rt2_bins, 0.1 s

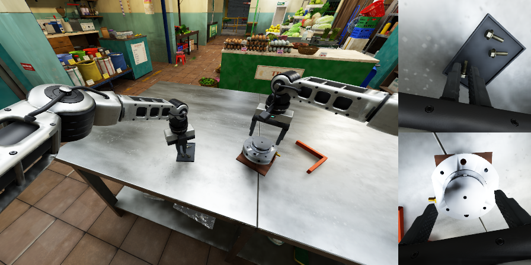R 536 -250 130, -1 0 -100, 52 85 0, 88. L 552 77 33, 0 0 -100, 39 -92 0, 13. Base. Head 0 40. Camera 125 0 496, 77 0 -64, 0 -100 0

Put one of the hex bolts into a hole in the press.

0 128 128 128 128 128 128 50 128 128 126 128 128 128 224 128 128 128 128 128
